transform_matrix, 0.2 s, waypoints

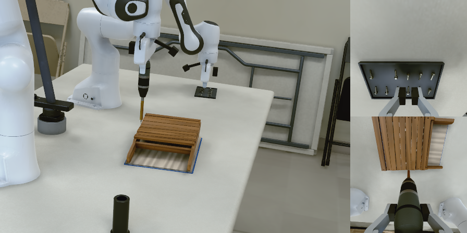R 327 6 275, 0 0 -100, 11 -99 0, 37. L 409 719 39, 0 0 -100, -14 99 0, 9. Camera 830 -1692 751, -21 92 -34, 97 25 8
right matrix: 0.994 0.113 0.000 0.327 0.113 -0.994 0.002 0.006 0.000 -0.002 -1.000 0.275; gripper: 0.037
left matrix: -0.990 -0.139 -0.003 0.409 -0.139 0.990 0.002 0.719 0.002 0.002 -1.000 0.039; gripper: 0.009

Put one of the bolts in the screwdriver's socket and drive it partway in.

right matrix: 0.994 0.113 0.003 0.329 0.113 -0.994 0.003 0.006 0.003 -0.002 -1.000 0.262; gripper: 0.001
left matrix: -0.989 -0.149 0.000 0.409 -0.149 0.989 -0.007 0.718 0.001 -0.006 -1.000 0.039; gripper: 0.010
